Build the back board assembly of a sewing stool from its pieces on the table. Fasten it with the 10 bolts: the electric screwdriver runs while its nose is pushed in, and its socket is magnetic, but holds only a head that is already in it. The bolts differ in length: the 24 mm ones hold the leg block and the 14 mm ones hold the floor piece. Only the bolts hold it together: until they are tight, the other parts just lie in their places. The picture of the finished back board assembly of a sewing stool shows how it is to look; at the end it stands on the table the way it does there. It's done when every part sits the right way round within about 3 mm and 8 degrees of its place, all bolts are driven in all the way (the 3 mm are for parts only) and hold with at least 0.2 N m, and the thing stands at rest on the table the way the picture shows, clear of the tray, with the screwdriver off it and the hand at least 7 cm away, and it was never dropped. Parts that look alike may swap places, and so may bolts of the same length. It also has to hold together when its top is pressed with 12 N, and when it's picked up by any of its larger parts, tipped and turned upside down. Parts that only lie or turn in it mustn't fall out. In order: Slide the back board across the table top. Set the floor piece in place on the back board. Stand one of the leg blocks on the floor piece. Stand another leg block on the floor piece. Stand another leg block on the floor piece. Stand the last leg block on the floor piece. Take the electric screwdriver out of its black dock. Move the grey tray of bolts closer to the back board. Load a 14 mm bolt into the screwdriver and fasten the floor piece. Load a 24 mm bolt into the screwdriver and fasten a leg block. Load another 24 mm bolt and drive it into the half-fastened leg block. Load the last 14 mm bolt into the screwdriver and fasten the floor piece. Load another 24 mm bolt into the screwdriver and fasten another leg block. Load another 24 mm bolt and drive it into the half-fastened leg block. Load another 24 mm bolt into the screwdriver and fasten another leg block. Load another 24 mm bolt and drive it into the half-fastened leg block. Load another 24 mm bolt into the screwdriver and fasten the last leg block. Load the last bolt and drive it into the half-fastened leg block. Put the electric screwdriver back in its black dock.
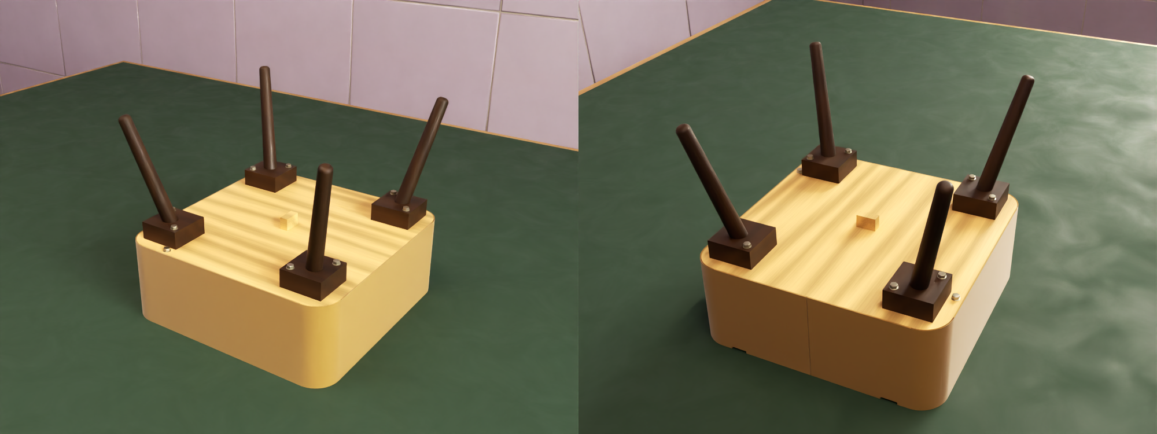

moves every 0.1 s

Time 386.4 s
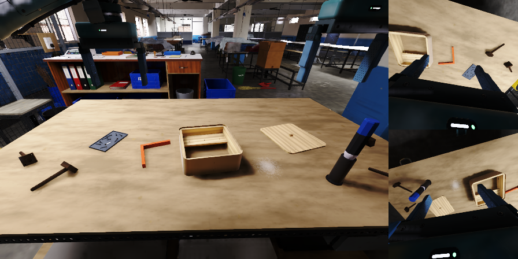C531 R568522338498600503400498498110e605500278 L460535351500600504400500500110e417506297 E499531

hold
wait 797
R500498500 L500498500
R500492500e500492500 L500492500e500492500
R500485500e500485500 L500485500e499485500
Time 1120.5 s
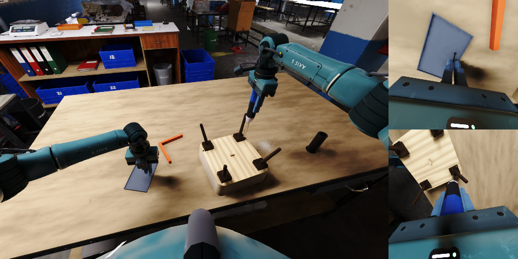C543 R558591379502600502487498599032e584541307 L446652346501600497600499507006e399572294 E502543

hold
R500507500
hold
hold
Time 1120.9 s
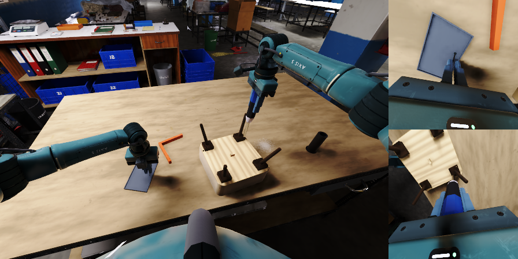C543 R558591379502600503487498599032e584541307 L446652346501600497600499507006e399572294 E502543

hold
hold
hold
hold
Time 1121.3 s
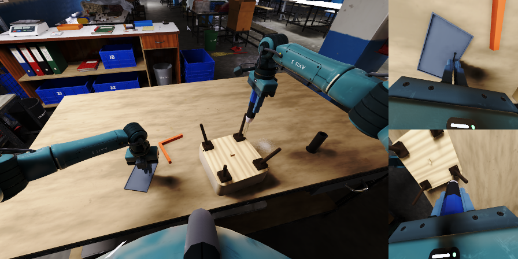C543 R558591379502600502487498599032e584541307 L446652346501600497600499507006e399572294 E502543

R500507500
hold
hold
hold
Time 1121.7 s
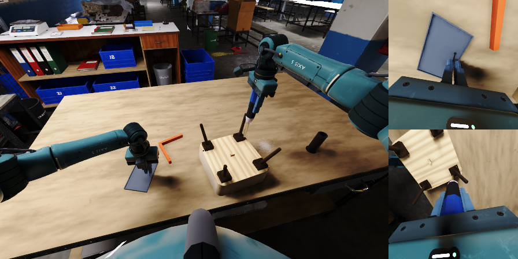C543 R558591379502600502487498599032e584541307 L446652346501600497600499507006e399572294 E502543

hold
hold
hold
R500507500
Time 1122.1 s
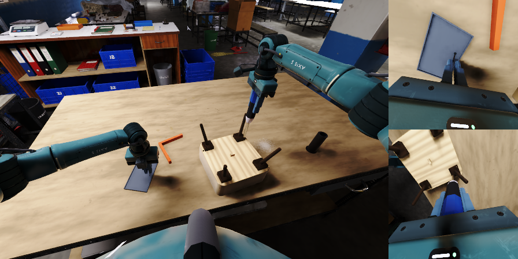C543 R558591379502600502487498599032e584541307 L446652346501600497600499507006e399572294 E502543

hold
hold
hold
hold
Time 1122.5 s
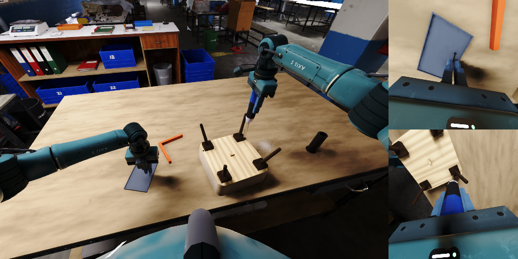C543 R558592379502600502487498599032e584541307 L446652346501600497600499507006e399572294 E502543

hold
hold
R500507500
hold
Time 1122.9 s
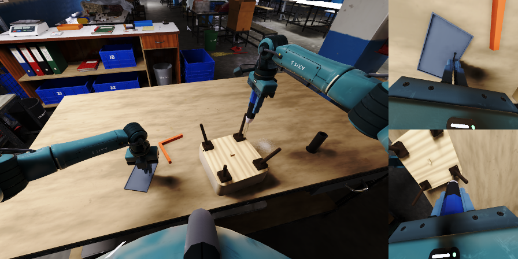C543 R558592379502600502487498599032e584541307 L446652346501600497600499507006e399572294 E502543

hold
hold
hold
hold
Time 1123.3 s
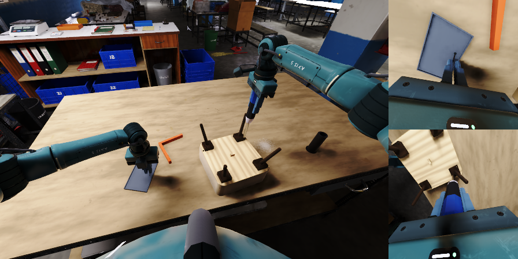C543 R558592379502600502487498599032e584541307 L446652346501600497600499507006e399572294 E502543

hold
R501507500
hold
hold
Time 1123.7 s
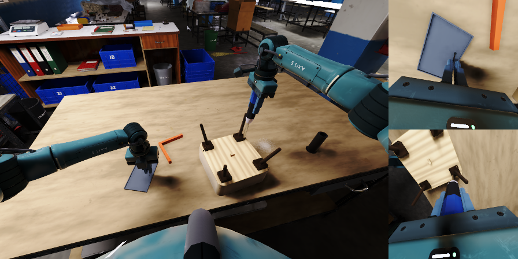C543 R559592379502600502487498599032e584541307 L446652346501600497600499507006e399572294 E502543

hold
hold
hold
hold
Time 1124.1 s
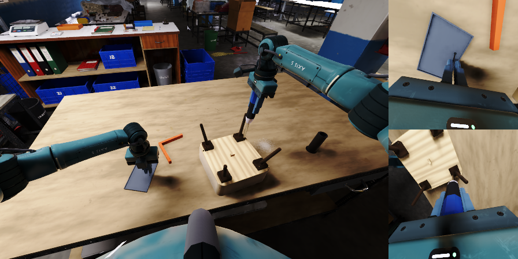C543 R558592379502600503487498599032e584541307 L446652346501600497600499507006e399572294 E502543

hold
R500507500
hold
hold
hold
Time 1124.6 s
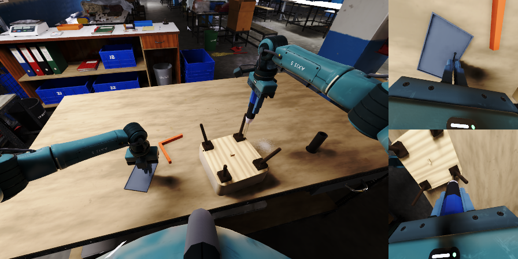C543 R558592379502600503487498599032e584541307 L446652346501600497600499507006e399572294 E502543

hold
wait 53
R500506500500499500500
R500503500500495500500
R500491500499493500500
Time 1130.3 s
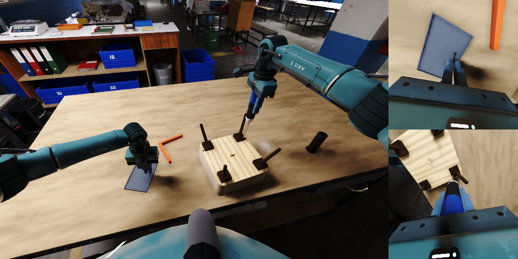C543 R558592379502600503484498599032e584541307 L446652346501600497600499507006e399572294 E502543

R500472500
R499463500500499500500
R499470500
R500485500
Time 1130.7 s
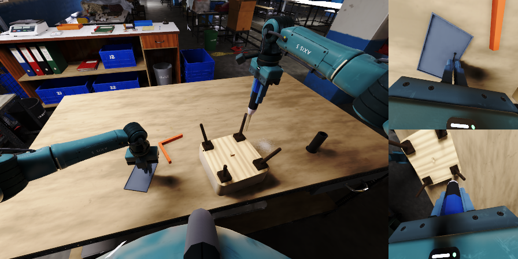C543 R558580379502600503480498598032e583535308 L446652346501600497600499507006e399572294 E502543

hold
hold
hold
hold
L500502503500500500505
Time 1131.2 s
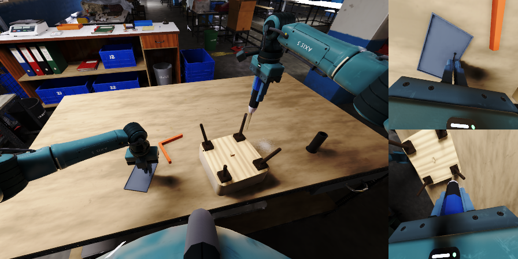C543 R558579379502600502480498598032e582535307 L446652346501600497600499507006e399572294 E502543

L499505513
L498508519
L498508512500501500500
L500506503
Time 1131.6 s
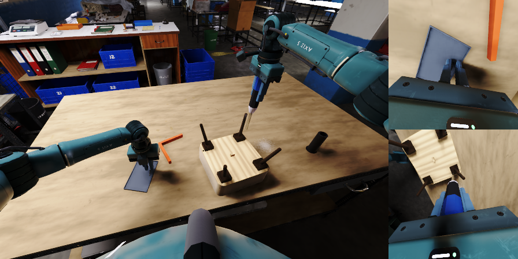C543 R558579379502600502480498598032e582535307 L445655352501600496600499506011e403573296 E502543

L501505500500500500500
L500503500
L500502499
hold
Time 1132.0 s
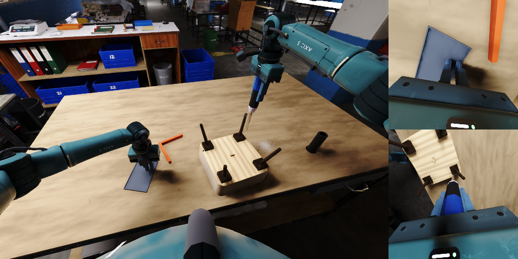C543 R558579379502600502480498598032e582535307 L446657352501600496600499506011e404574296 E502543

hold
hold
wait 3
L499503500
L499506500500500500497
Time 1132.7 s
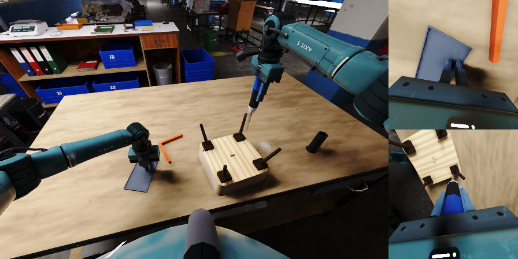C543 R558579379502600502480498598032e582535307 L445658352501600496600499506010e404574296 E502543

L499505500500500500508
L499502500500500500497
L499501500500500500497
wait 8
L499500500
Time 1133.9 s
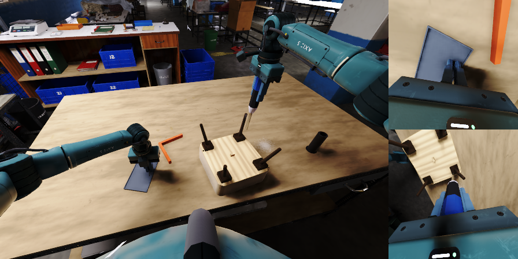C543 R558579379502600502480498598032e582535307 L445658352501600496600499506006e404575296 E502543

L497500501
L496499501500500500505
L496499501
L498499500
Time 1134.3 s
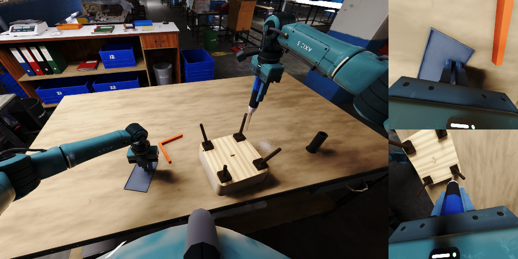C543 R558579379502600502480498598032e582535307 L444658352501600496600499506011e403574295 E502543

L499499500
L500496499
L500491496
L501488491
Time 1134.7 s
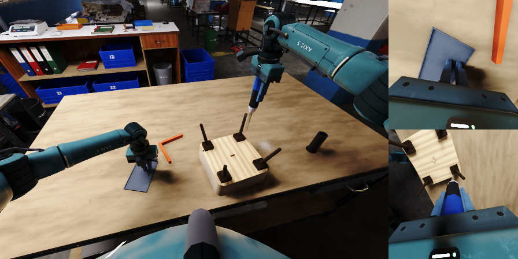C543 R558579379502600502480498598032e582535307 L444656351501600496600499506011e402574295 E502543

L501488486e489492496
L501492487
L501496493
L501500497500500500500
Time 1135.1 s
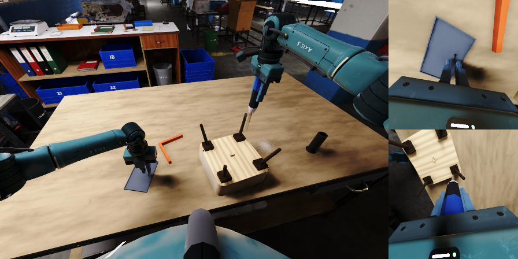C543 R558579379502600502480498598032e582535307 L444653347501600497600499506011e399572294 E502543

hold
hold
hold
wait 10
L500502501500499500497
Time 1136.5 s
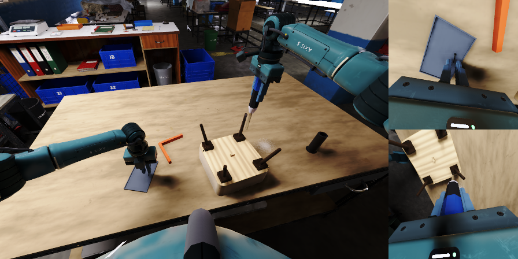C543 R558579379502600502480498598032e582535307 L444653347501600497600499506011e398572293 E502543

L501506502500496500508
L502509503500495500500
L501509502500497500500
L500508500
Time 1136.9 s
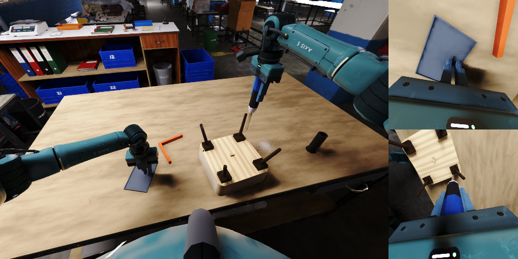C543 R558579379502600502480498598032e582535307 L444656347501600496599499512009e400573294 E502543

L500506500
L500505500
L500504500
L500503500500500500503
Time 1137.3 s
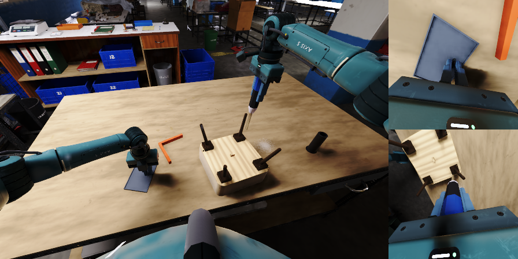C543 R558579379502600502480498598032e582535307 L444659347501600497599499512009e401574294 E502543

L500502500500500500503
L499502500500500500497
hold
L501502500500500500497
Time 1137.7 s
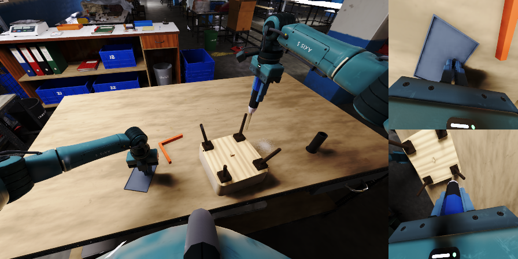C543 R558579379502600502480498598032e582535307 L444659348501600497599499512008e401574294 E502543

hold
hold
hold
hold
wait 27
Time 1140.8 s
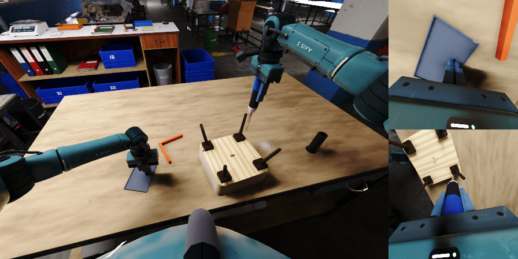C543 R558579379502600502480498598032e582535307 L444659348501600497599500512002e401574294 E502543

R498498499 L501499499
R495496496500500501500 L501495499
R487495489499500503500 L500487500500500499500
R478495482499501505500 L501479500501501498500
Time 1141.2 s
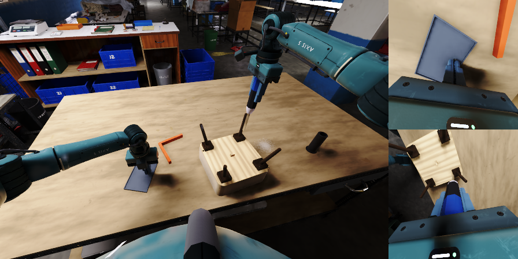C543 R554578375499600502480498598032e584535307 L445655347502600497599499511002e400573294 E502543

R468499476498501506500e512503496 L504477498502506496500
R461504471498501507500 L508478496503512492500e486491494
R456506467498502508500e509510496 L514482494505519487500
R456507465497502509500 L519488492508524482500
